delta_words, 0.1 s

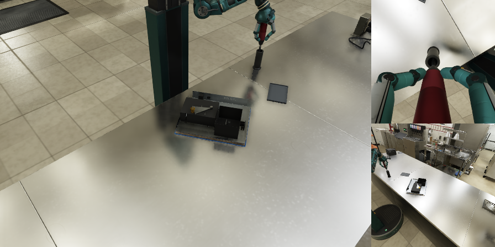R 404 745 1434, 3 100 -4, -91 4 42, 29, tips 0 -22 152, 20 11 152, -20 11 152. Base. Camera 932, 0 69 72, 100 0 0

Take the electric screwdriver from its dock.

R right 2 up 52 tipaway 1 tipleft 1 close 15t500525486i468482478m532482478 B500500500
